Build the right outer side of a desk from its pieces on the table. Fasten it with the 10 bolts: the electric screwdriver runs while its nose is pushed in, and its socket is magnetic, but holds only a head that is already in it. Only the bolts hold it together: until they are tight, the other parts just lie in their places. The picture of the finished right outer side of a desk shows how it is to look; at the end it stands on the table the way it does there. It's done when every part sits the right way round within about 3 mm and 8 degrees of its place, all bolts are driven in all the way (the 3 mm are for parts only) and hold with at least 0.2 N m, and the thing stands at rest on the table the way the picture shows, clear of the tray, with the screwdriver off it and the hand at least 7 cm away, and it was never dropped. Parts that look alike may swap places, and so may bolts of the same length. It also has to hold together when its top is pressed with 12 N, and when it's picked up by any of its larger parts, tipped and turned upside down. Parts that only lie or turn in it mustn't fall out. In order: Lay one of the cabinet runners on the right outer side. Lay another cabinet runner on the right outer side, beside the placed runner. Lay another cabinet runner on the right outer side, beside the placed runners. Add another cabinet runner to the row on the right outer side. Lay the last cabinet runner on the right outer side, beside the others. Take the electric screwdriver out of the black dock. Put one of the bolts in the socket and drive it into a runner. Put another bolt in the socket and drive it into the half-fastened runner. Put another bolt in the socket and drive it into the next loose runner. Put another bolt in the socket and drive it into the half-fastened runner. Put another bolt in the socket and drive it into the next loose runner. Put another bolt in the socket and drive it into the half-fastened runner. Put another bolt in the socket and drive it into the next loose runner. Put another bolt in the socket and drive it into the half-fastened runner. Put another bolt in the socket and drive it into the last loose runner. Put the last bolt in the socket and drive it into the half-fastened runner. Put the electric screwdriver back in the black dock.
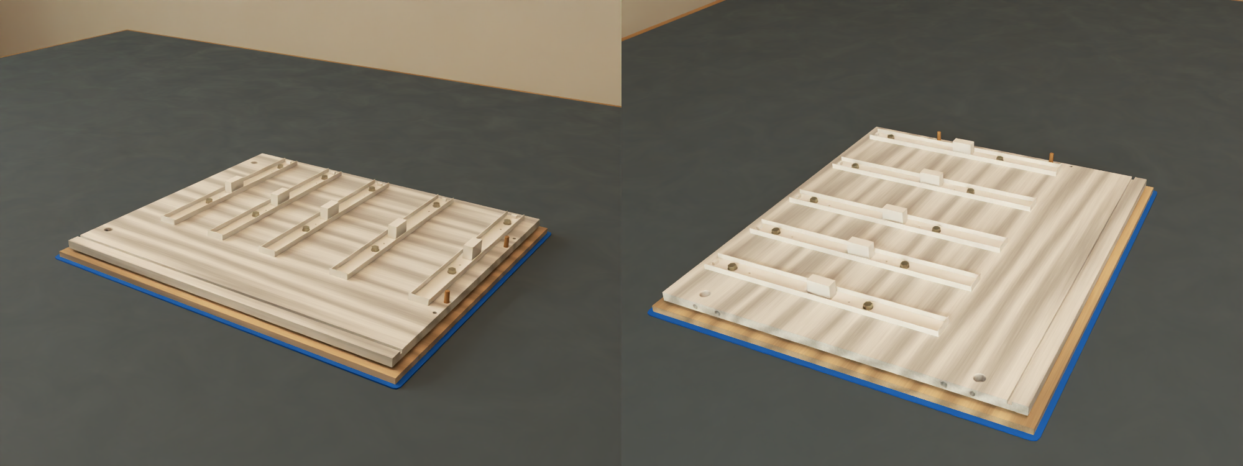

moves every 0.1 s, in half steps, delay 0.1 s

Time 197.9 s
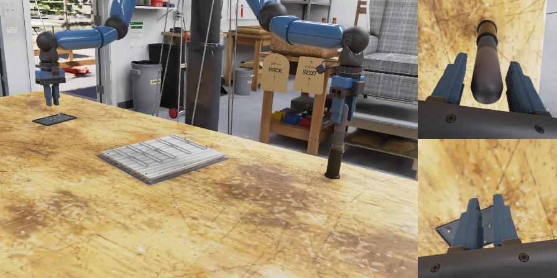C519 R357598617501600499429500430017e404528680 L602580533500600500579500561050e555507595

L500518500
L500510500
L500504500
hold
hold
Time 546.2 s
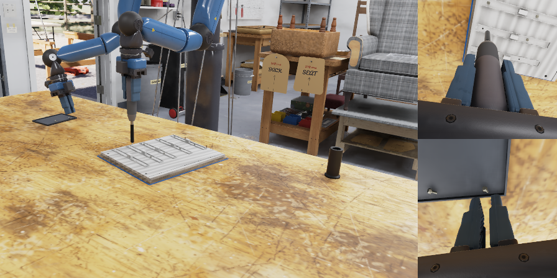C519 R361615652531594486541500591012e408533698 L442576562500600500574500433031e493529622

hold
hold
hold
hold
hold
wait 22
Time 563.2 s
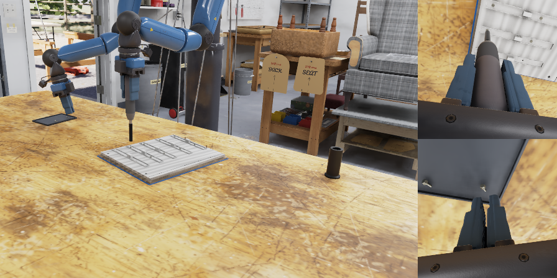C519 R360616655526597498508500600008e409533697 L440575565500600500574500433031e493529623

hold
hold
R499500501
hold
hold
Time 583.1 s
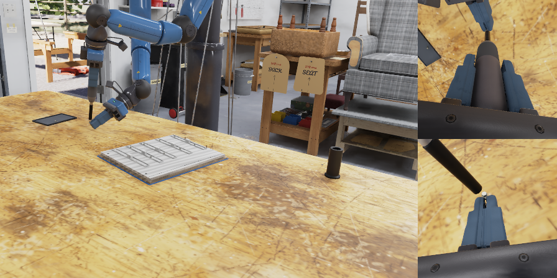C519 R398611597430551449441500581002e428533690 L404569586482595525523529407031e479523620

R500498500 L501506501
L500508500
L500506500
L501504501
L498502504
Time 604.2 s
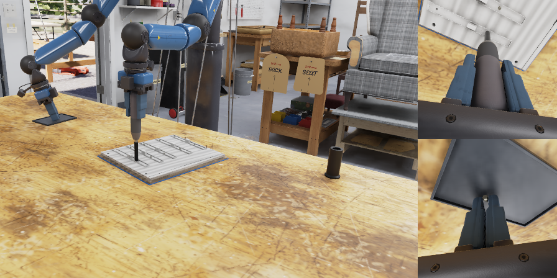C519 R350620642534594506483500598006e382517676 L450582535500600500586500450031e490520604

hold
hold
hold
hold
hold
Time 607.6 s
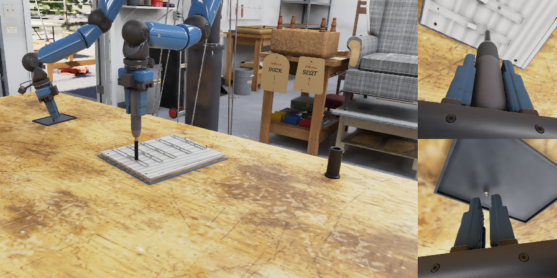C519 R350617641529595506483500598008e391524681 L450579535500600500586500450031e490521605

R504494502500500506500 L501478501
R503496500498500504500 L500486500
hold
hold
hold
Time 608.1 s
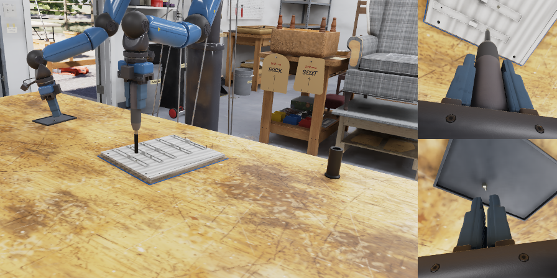C519 R351616642525597504483500598008e394526683 L450575535500600500586500450031e490520604

hold
hold
hold
hold
hold
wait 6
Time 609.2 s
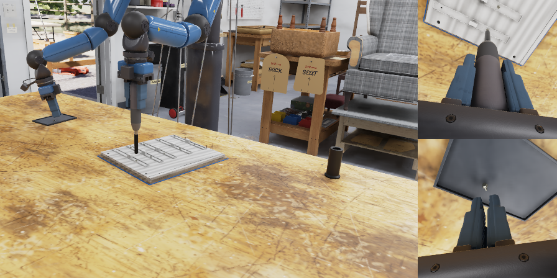C519 R351616641525597504483500598008e394526683 L450575535500600500586500450031e490520604

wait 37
R501502501
R501506501500496500500
R500510503500494500500
R500512503500494500500
R500514503500496500500
R500514500500496500500
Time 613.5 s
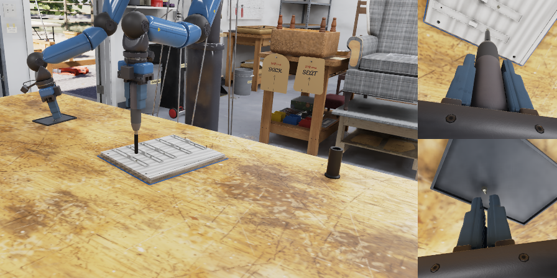C519 R351619642525597506479500598008e392525682 L450575535500600500586500450031e490520604

R500510500
R500506500
hold
hold
hold
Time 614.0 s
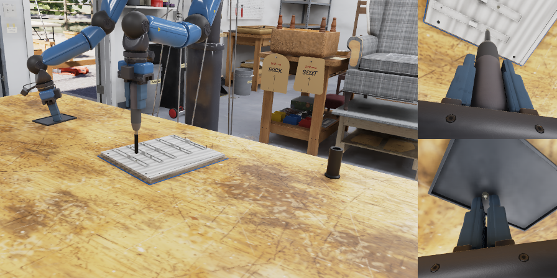C519 R351620642525597506477500597008e391524681 L450575535500600500586500450031e490520604

R501504501500500500503
R501504501500500500503
R501504501500500500503
R501504501500500500503
R501504501500500500503
R501504501500500500496
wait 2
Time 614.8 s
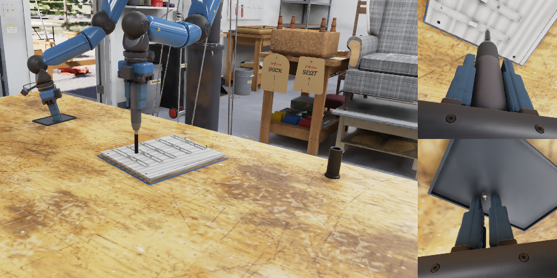C519 R351620642525597506477500597011e391524681 L450575535500600500586500450031e490520604

hold
hold
hold
hold
R501502501500500500495
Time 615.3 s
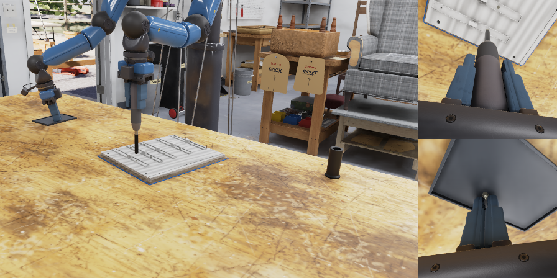C519 R351620642525597506477500597004e391524681 L450575535500600500586500450031e490520604

hold
hold
hold
hold
hold
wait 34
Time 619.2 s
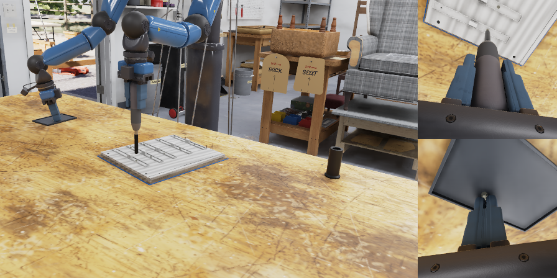C519 R351621642525597506477500597002e392524681 L450575535500600500586500450031e490520604

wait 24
R500498503 L494496505500504500500
R501492501 L487494512501510501500
R504484496497500503500 L476492525503518503500
R513480491495498507500 L468490536504528504500
R526480478490496515500 L454486548507538507500
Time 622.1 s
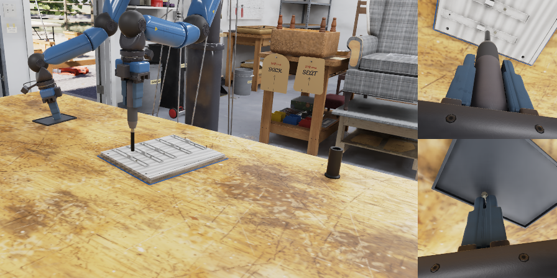C519 R352618641522597505477501597002e396527684 L445574540498600502578503438031e489521606

R539484466482492525500 L444484557508546509500
R554490453476488536500 L440482564507550510500
R564494443473486541500 L438482566508550512500
R569498439471486546500 L437484564507550513500
R570498438473486547500 L435482563505552514500
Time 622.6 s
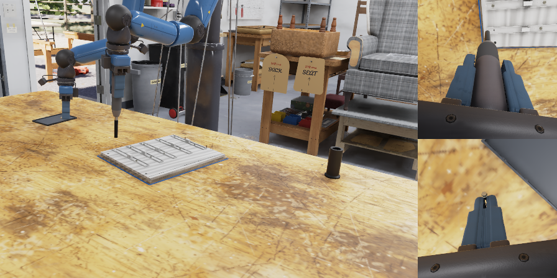C519 R367615627488598485464510593002e419534698 L428570558491599512541515410031e484522611

R570496438474486549500 L437482564505552514500
R570494438473486550500 L435482563504550516500
R572492439475488550500 L437484561502548517500
R573492441478488550500 L440486561502546517500
R569490439478488547500 L448492553502540514500
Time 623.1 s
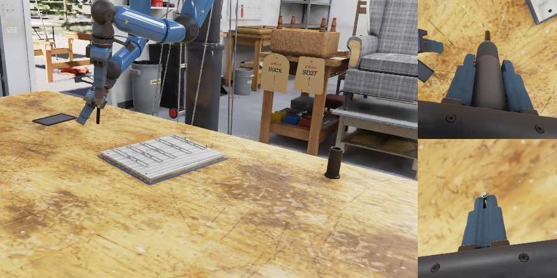C519 R386613610448577462449508585002e425535704 L411566575485597521492520402031e479521615

R563490442481488545500 L459498541502532511500
R550490451486492538500 L472504529503520509500
R537490463488496528500 L482510519501512507500
R519490477492498515500 L490508512
R506494489498498507500 L497504506
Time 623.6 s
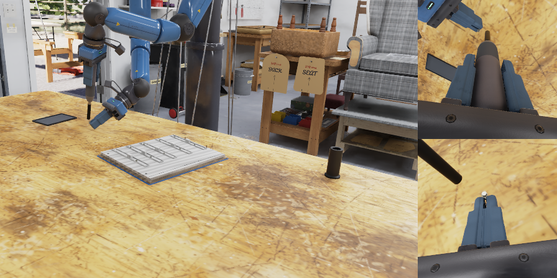C519 R398611598431552450442501581002e428533691 L403568583482595525473520406031e477521617

L500502503
R499498499499500501500
hold
hold
R501500501
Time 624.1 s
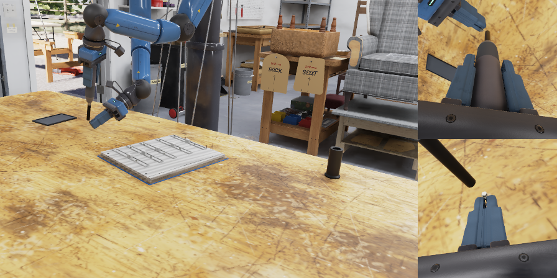C519 R398611597430551449441500581002e428533690 L403569583482595525473520406031e477521617

hold
hold
hold
hold
hold
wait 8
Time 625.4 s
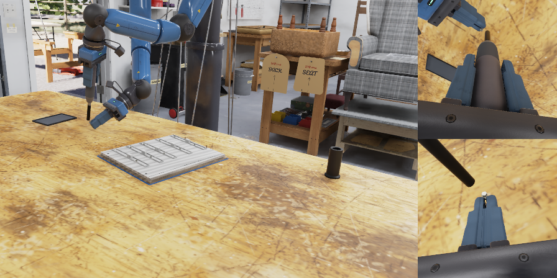C519 R398611597430551449441500581002e428533690 L403569583482595525473520406031e477521617

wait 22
L500496503
L503496509
L505498514
L508498517499502501500
L506498516
L503502509
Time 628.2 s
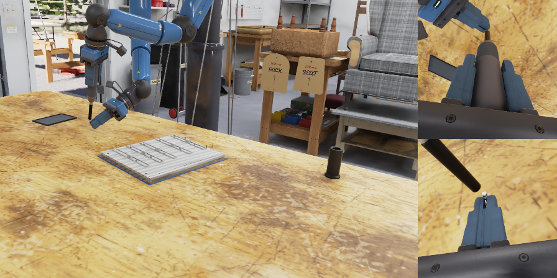C519 R398611597430551449441500581002e428533690 L404569587481595525472519406031e479523620

L500506503
L500508500
L500508500
L501506501
L500502503
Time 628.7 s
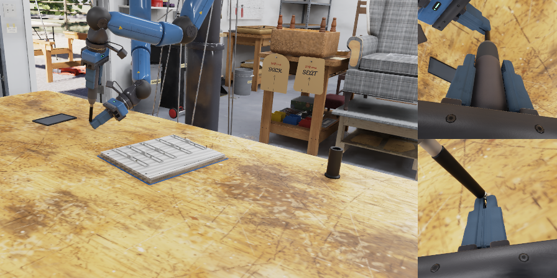C519 R398611597430551450441500581002e428533690 L404571587481595525472519406031e479523620

L498500504
L495500507
R500496500 L494498508499500499500
L492496512494500497500
L485494522486500491500
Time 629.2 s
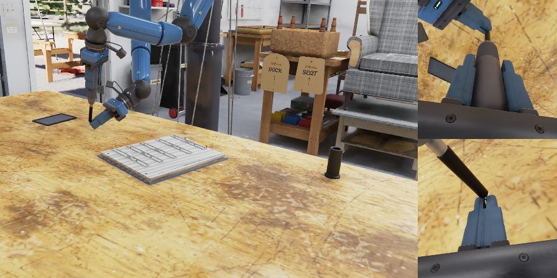C519 R398611597430551450442500581002e428533690 L403571589483596522472517405031e478523621

L478492532479500484500
L476492536475500482500
L477496535479492484500
L484498523488466487500
L491500514493440493500
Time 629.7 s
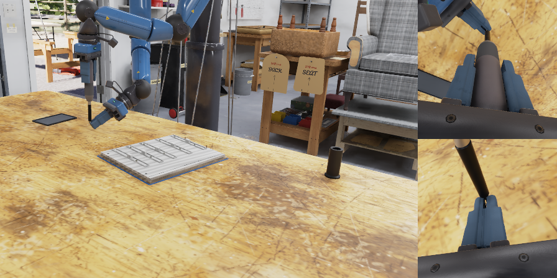C519 R398611597430551450442500581002e428533690 L397569596498600501485501401031e471521628

L497500506499430499500
L501500501503428500500
L500500500503426500500
L501498501503428500500
L500498503501428501500
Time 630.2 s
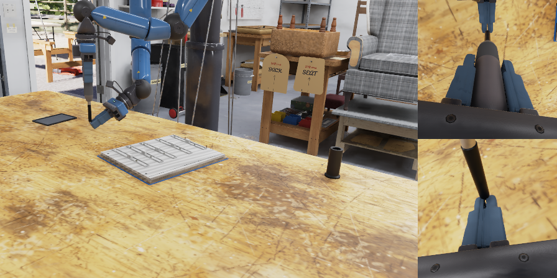C519 R398610597430551450442500581001e428533690 L397570597500600499552499414031e470521628

L500498503503430503500
L498498504504436502500
L498496504504448502500
L498496504504472502500
hold
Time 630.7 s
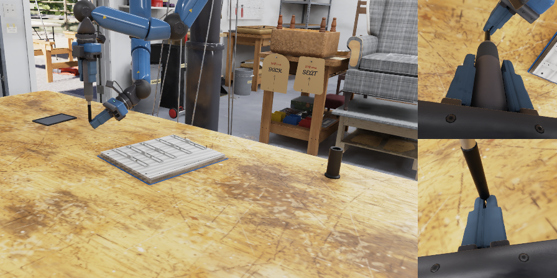C519 R398610597430551450442500581001e428533690 L397570597500600499587499451031e470521628

hold
hold
hold
hold
hold
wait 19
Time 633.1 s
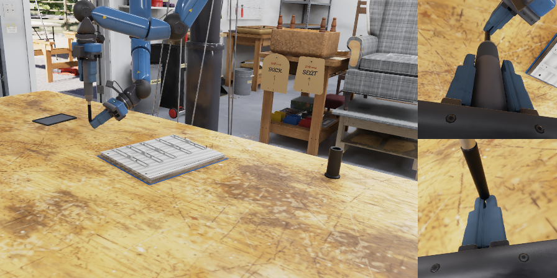C519 R398610597430551450442500581001e428533690 L397570597500600499588499452031e470521628

R501500499500498500514
R501500499500498500513 L500496500
L501496499
R501500499500500500500 L501494499
L501490499501500501500
R501504501 L501484499
R500506503 L503480497
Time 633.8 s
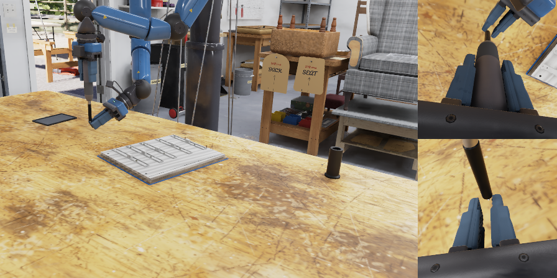C519 R398611597430551449441500581014e428533690 L397569597499600500588501452031e471521628

R500506500 L510478488500502500500
R500506500 L521480475500504500500
R500506500 L533490462500508500500
R500504500 L546500447500510500500
R500504500 L555510436500510500500
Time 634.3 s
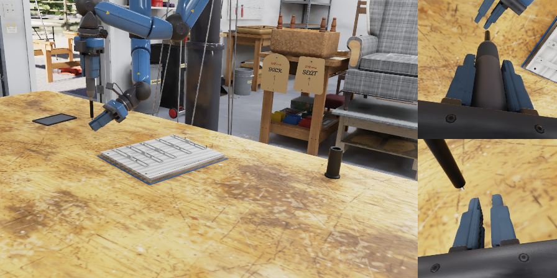C519 R398613597430551449441500581014e429533688 L403565590499600500585501448031e474522625

L559516429499510499500
L561516427499510499500
L562516429500512500500
L559516429500512500500
R501500501 L556516431499510499500
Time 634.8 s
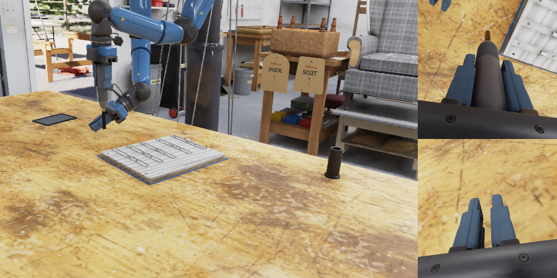C519 R398613597430551449441500581014e429533688 L419570569499600501579501439031e482524618

L553514434499510499500
L547514442499508501500
L536514459499506501500
L525512474499504499500
L513506488
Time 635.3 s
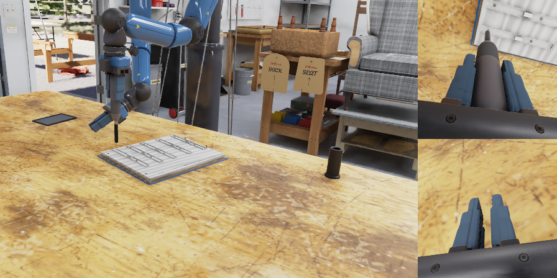C519 R398613597430551449441500581014e429533688 L432575554499600500574501433031e485523613

L503502497500502500500
hold
L500498500
hold
hold
